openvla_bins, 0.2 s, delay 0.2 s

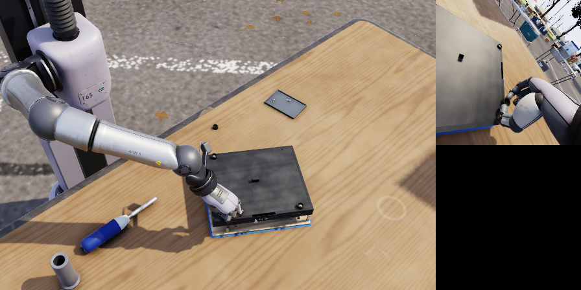R 19 164 1096, -2 57 82, 88 40 -26, 6, tips 15 25 90, 15 51 91, 6 36 59, -9 34 52. Base. Camera 1788, 1 -64 -77

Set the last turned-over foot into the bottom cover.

128 128 128 128 128 128 12 128 128 128 128 128 128 128 128 128 128 128 128 128 128 128
